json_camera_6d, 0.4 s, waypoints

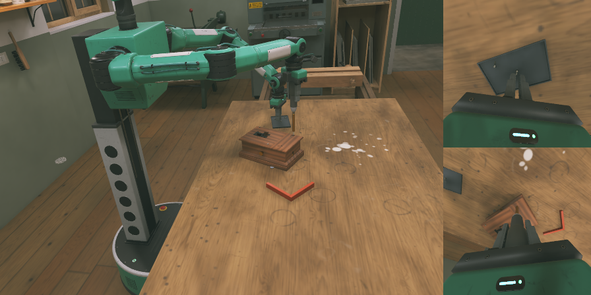R 300 -210 1416, 10 87 48, 47 38 -80, 35. L 311 -162 1855, 10 87 48, -53 45 -71, 8. Base. Camera 801, -10 -87 -48
{"right": {"position": [0.300, -0.210, 1.416], "rotation": [0.877, -0.302, 0.375, 0.471, 0.381, -0.795], "gripper": 0.035}, "left": {"position": [0.311, -0.162, 1.855], "rotation": [0.840, 0.183, -0.511, -0.533, 0.453, -0.715], "gripper": 0.008}, "base": [0.000, 0.000, 0.000]}

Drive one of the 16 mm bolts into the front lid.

{"right": {"position": [0.301, -0.206, 1.419], "rotation": [0.876, -0.302, 0.375, 0.472, 0.381, -0.795], "gripper": 0.025}, "left": {"position": [0.311, -0.162, 1.855], "rotation": [0.840, 0.184, -0.510, -0.533, 0.453, -0.715], "gripper": 0.009}, "base": [0.000, 0.000, 0.000]}
